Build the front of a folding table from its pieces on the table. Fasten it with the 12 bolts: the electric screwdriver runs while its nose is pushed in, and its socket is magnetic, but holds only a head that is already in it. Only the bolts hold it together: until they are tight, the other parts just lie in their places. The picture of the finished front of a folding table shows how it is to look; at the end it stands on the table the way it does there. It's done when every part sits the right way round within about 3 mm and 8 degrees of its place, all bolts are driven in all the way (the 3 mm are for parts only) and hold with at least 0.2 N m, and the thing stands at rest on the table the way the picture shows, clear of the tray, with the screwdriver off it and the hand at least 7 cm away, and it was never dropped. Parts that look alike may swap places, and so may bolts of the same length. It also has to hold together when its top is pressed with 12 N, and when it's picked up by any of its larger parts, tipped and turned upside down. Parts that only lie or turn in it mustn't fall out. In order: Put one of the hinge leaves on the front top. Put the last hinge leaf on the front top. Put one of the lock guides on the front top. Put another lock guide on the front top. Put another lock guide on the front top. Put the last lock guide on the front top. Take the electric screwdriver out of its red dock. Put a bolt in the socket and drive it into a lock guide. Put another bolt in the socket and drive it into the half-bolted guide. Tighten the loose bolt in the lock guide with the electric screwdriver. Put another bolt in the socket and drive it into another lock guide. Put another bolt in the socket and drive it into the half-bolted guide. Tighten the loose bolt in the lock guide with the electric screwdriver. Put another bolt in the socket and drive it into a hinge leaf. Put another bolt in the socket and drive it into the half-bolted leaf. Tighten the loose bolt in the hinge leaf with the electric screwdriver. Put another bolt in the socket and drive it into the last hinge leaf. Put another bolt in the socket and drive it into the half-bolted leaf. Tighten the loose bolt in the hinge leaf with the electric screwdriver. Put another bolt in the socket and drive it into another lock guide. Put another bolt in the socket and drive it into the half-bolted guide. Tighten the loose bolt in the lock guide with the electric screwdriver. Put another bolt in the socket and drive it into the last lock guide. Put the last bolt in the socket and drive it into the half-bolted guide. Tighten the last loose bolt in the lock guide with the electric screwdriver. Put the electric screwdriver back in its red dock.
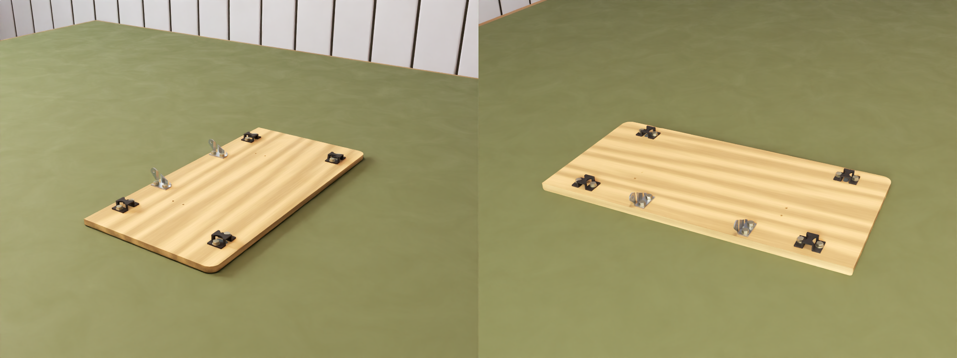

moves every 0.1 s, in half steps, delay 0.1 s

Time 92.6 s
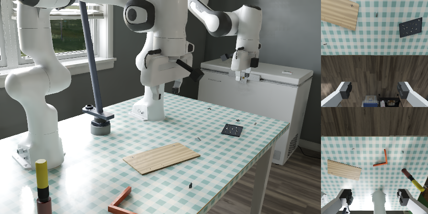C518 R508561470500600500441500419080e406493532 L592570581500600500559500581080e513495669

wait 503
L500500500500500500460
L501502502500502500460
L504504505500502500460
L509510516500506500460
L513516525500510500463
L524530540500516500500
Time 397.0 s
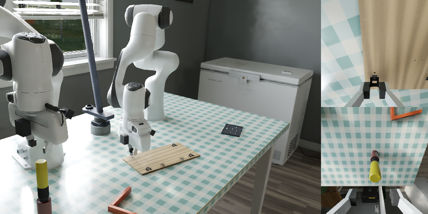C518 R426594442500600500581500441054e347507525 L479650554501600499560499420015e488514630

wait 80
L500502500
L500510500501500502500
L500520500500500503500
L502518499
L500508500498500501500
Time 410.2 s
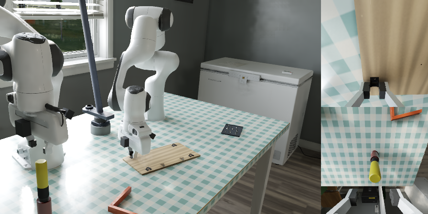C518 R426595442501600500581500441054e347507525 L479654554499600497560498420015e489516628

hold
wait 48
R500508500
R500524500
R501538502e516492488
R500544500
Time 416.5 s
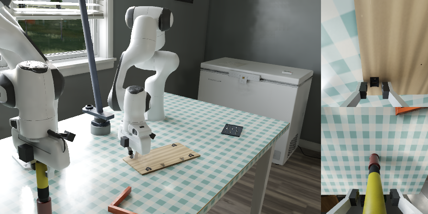C518 R427612442501600500581499441054e355504518 L479654554499600497560498420025e489516628

hold
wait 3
R500500500500502500460
R500500500500500500460
R500500500500500500460
R500500500500500500460
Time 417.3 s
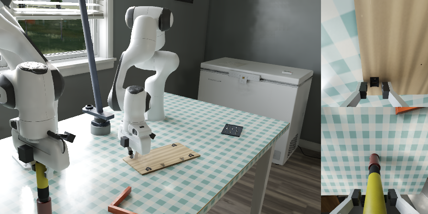C518 R426612442500600500581500441047e355504518 L479654554499600497560498420025e489516628

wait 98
R500498500
R500494500 L500494500
R500490500 L500488500
R500482500 L499482498
R500474500 L502480503
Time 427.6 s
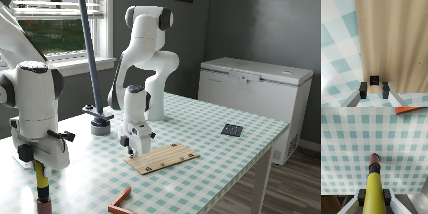C518 R426611442500600500581500441030e354504519 L479652553499600497560498420025e489515629

R502466499 L517472513500498500500
R501462502 L539466526500494500495
R500458500 L566468541500490500500e522464541
R500454500 L586472554503490500500
R500454500 L593474561503488500495
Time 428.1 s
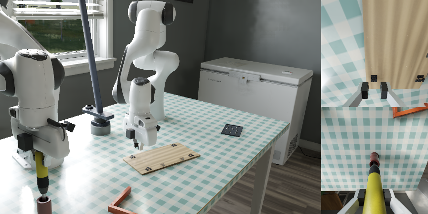C518 R427604442500600500581499441030e350506522 L485646557499600497562498422021e492509636

R500454500e492502516 L593476561500488500500
R500454497 L593480561502488499495
R502452499 L593484561503488500500
R503452500 L594484563503488500500
R515448504e482514496 L597484563503488500500
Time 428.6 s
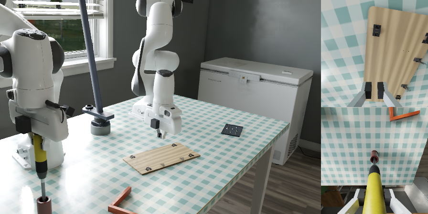C518 R426591442501600500581500441030e347507526 L511639575499600497570499429010e500501648

R544446513e490510480 L595482560502490499500
R572450522 L593484561502488499500
R593462527 L592486562502488499503
R603474527e555472468 L593486564502488499503
R606484527 L592484562502488499503
